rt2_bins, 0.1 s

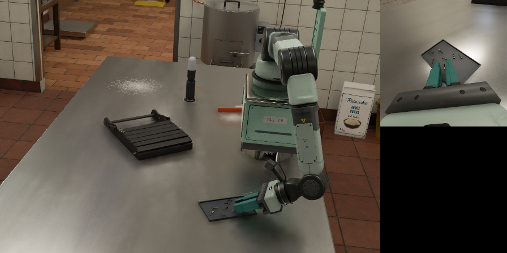R 89 432 27, 85 -15 -51, -17 -99 0, 15. Camera 143 1740 874, 7 -90 -42, -99 -11 6

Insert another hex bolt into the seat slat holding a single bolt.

0 129 128 128 128 128 128 205
